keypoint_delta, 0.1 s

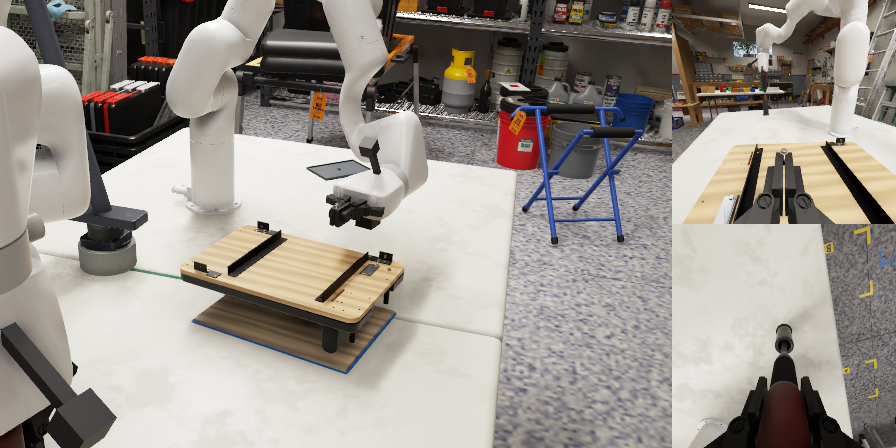R -211 359 370, 0 100 0, -51 0 -86, 33. L 33 444 1047, -50 -1 -86, -86 0 50, 2. Camera 610, 2 40 91, 100 -5 0

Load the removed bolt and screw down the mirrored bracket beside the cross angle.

R502455504482500471517500528 L496500494505500498497500503
